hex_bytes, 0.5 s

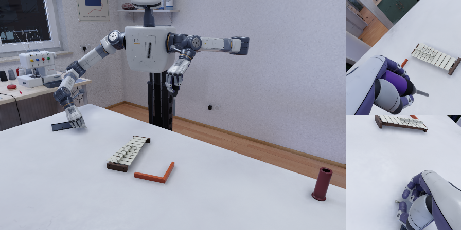R -503 608 1286, 27 95 16, 51 0 -86, 0, tips 17 35 106, 19 58 108, 6 43 74, -10 40 66, -22 39 59. L 10 322 1106, 1 100 0, 66 -1 75, 27, tips 15 -23 124, 24 -65 125, 6 -65 125, -10 -44 56, -22 -42 51. Base. Camera 617, 0 38 93, 100 -1 0

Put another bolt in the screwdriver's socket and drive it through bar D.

81180289A801803825FB08008008007F6815800800800800800800800800800800800800800800800800DF0800800800800800800800800800800800800800800800800800800
